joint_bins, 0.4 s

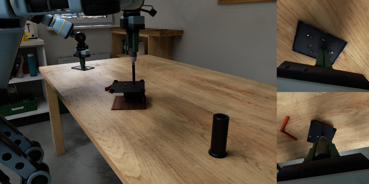R joints 115 54 -84 107 -88 96 53, 484 -277 233, 0 0 -100, 0 -100 0, 35. L joints 113 61 -123 70 -78 57 39, 504 530 15, 0 0 -100, 55 -84 0, 2. Torso joints 429. Base. Camera 50 -1098 356, 46 83 -31, 87 -49 -2

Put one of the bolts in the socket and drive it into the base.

128 126 128 127 128 128 128 0 128 128 128 128 128 128 128 0 128 128 128 128
